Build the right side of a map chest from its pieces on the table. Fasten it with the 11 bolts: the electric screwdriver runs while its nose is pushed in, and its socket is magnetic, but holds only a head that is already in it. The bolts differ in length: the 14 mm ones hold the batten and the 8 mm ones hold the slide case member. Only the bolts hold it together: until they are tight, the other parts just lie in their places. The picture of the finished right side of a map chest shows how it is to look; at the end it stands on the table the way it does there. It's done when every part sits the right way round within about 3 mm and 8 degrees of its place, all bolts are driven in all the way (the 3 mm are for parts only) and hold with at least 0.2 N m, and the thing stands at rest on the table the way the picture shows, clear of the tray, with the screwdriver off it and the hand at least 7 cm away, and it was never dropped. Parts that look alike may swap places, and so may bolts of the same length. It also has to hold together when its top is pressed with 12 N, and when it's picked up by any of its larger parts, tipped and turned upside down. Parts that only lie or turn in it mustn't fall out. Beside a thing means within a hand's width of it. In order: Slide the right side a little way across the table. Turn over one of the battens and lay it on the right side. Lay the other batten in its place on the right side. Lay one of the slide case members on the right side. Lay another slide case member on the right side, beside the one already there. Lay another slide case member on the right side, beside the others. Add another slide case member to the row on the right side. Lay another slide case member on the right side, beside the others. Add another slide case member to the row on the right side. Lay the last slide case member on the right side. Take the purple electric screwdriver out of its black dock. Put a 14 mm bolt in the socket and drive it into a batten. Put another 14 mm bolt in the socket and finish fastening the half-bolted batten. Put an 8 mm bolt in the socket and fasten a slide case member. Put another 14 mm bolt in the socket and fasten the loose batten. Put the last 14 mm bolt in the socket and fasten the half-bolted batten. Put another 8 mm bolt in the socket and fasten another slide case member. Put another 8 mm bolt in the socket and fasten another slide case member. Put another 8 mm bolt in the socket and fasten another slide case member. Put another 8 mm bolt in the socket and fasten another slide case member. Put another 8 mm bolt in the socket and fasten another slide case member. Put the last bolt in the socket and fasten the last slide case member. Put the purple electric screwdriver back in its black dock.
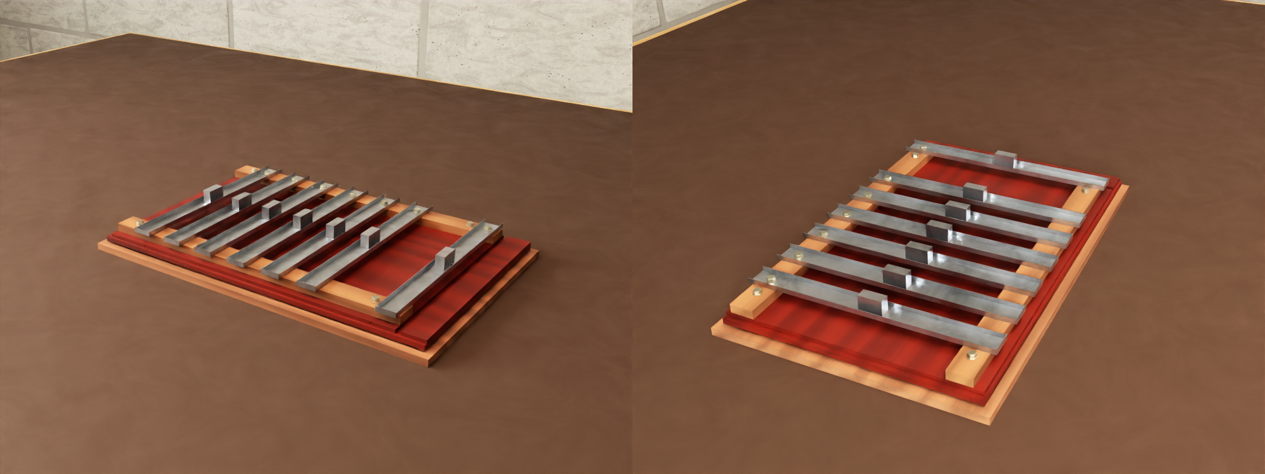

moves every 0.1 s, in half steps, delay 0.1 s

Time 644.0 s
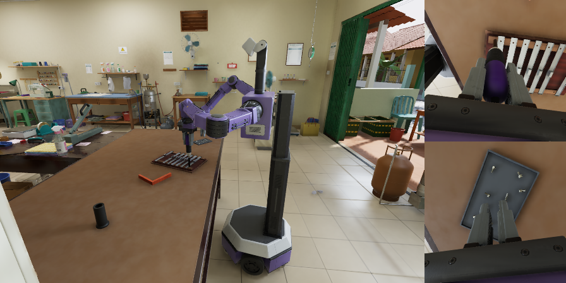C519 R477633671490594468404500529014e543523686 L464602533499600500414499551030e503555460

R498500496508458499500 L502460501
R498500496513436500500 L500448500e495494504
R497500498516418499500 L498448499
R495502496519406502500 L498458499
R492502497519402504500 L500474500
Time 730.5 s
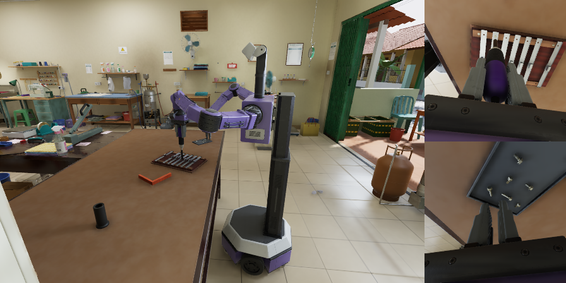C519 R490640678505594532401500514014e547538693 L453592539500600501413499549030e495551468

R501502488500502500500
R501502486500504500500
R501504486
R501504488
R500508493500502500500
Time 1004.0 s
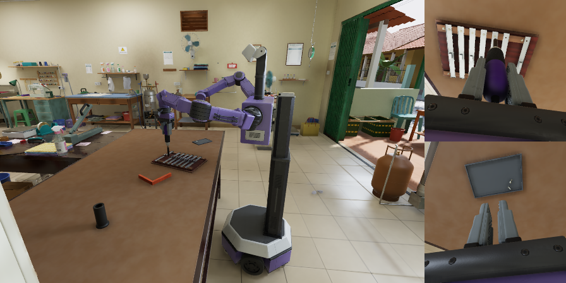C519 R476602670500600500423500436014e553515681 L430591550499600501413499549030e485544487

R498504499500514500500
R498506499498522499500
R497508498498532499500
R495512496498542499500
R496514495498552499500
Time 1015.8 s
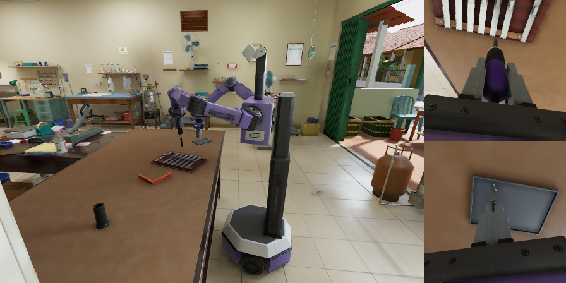C519 R470633666490599503544501590002e538526677 L445588585505599515411498545030e480540503

R507492508505414529500 L555488629518494493500e493500575
R506492505500414530500 L555490627515496494500
R506492502497414530500e573538573 L555490627515496494500
R506494502493414530500 L555488627516494495500
R509494502488414529500 L553488628516494495500e506506582
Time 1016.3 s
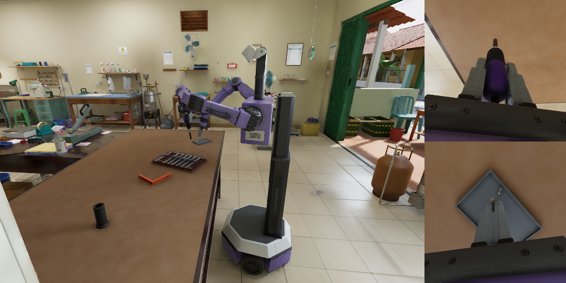C519 R471632668469595493482501598002e550527689 L456586612509596526409498541030e479540519

R512494501485414526500 L553492628516494495500
R514492501482414524500 L553496625516496495500
R517494498480412523500 L550502613515496496500
R517494498477414520500 L542508594512496497500e516516565
R517494498478422519500 L531516569510496497500
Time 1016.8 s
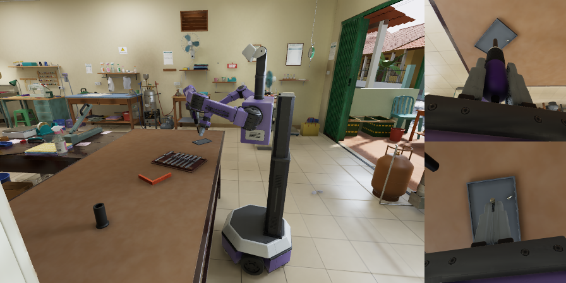C519 R473631669466586463428501569002e565545703 L468585639512592537408497538030e481541538

R515494496481436516500 L519520544
R511496498487456510500 L509518524
R507496498491472506500 L504512511
R504498498 L500506503
L500502500502500501500
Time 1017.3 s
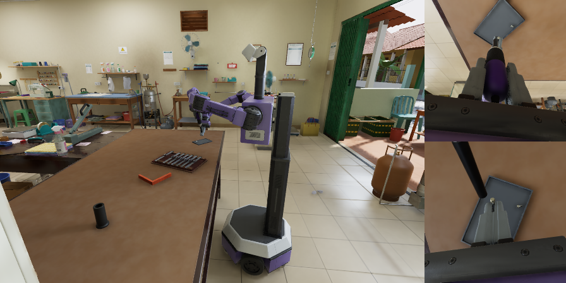C519 R475630669479577440405499532002e564553704 L472589649512591541407497536030e483544545

hold
hold
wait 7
L498498499
L494502501
L492506501
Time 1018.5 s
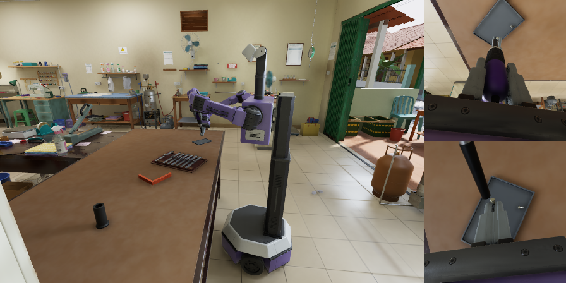C519 R476630669480577439405499530002e563554704 L472590649512590541407496536030e483544545

L492510504
R500498500 L496512505
L499512504
L502512504
L502508501
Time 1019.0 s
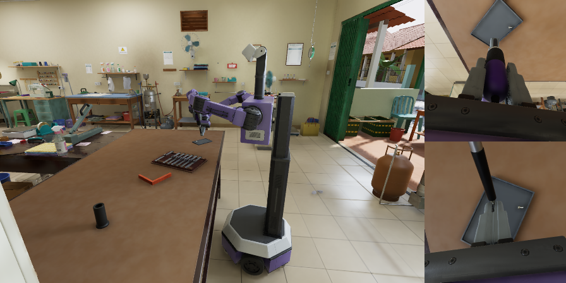C519 R475630669480577439405499530002e563554704 L471592650512590541407496536030e483545546

L502504501
hold
hold
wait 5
L500500503
L499498504
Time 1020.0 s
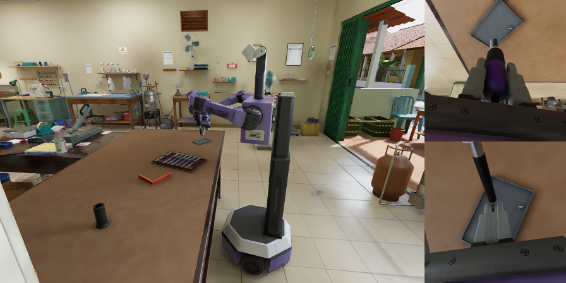C519 R475630669480577439405499530002e563554704 L471593650512591541407496536030e483546547

hold
hold
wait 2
L501500498
hold
hold
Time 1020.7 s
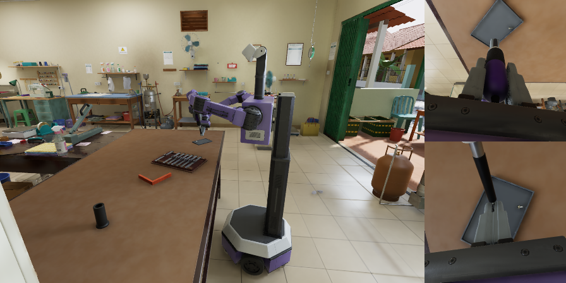C519 R475630669480577439405499530002e563554704 L471593651512591540407496536030e483546547

hold
hold
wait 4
L500500503
L501498506
hold
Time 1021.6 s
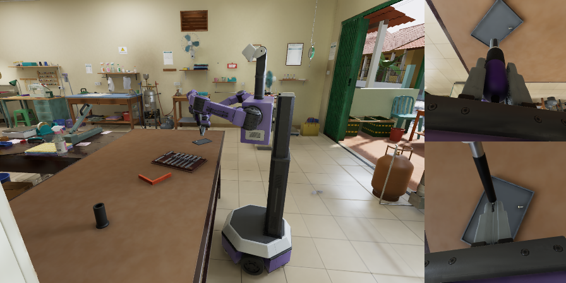C519 R475630669480577439405499530002e563554704 L471593651512591540407496536030e483546547

hold
hold
L500498500
L501500498
L502500497
hold
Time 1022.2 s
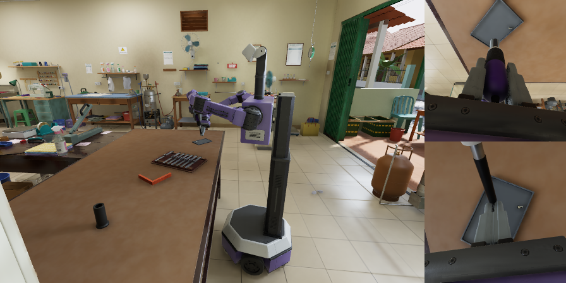C519 R475630669480577439405499530002e563554704 L471593651512591540407496536030e483546547

R501498498 L501498498
hold
hold
hold
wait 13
R501500498500500500515
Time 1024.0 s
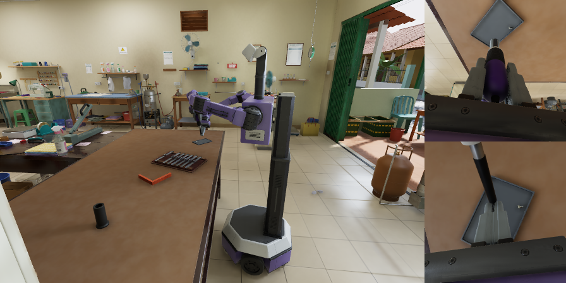C519 R476630669480577439405499530002e563554704 L471593651512591541407496536030e483546547

R501500498500500500510
hold
R500500500
L500496497
R500502503 L498492496
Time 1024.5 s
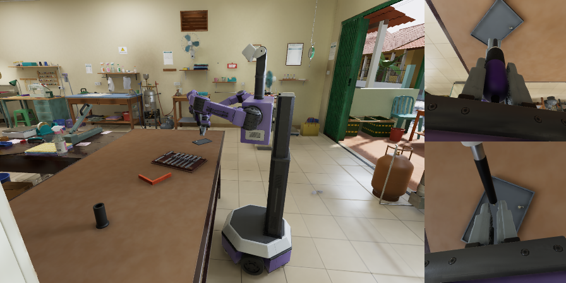C519 R476630669480577439405499530012e563554704 L471593651512590541407496536030e483546547

R498502496 L496484489
R492502481499500502500 L493476480
R477498455496502502500 L485472464497502500500
R461494423493504502500 L473476439493504502500e489490459
R450492397490504503500 L460482417490504503500
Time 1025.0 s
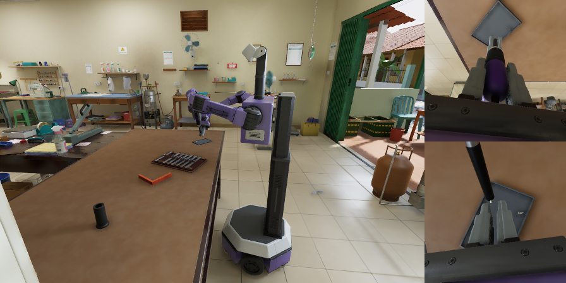C519 R473630665480576438405499531012e562554704 L469590647512591540407496537030e482544544

R441490380489506504500e439502474 L447490397488506503500
R439492371489506504488 L441494385486506505500
R437492365488506506500 L439500379485506506500e484496422
R438494363488506506500 L439504376485506506500
R441492363488506506500 L439506376484506505500
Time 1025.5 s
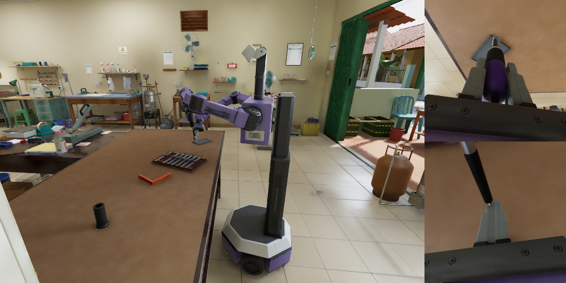C519 R461629639476570433406500534000e549555698 L458588625510594531409496540030e479542530

R441490363488506506500 L439508376484508505500
R438488363488506506500 L439510376482508507500e497502430
R435486363488506506500 L439512376484506508500
R435482363487506508500 L435514373483506510500
R437482365487506508500e439536431 L434516372483506510500e505506436
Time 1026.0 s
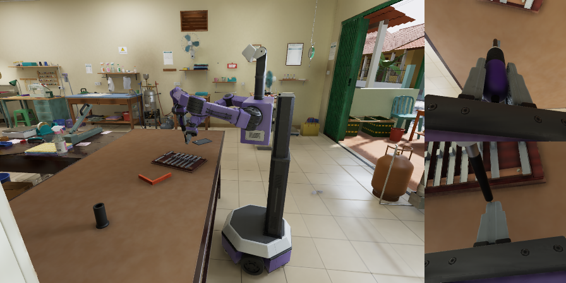C519 R448628610471564429407500538000e534559687 L446589599509597521411498545030e478542515

R437488367487506508500 L436512376483506510500
R437494372488506506500 L437508377484506508500
R434496375488508506500 L437506377484506508500e508508446
R440502387490506507500 L441508380485508506500
R453514407491506506500 L443512387487506508500
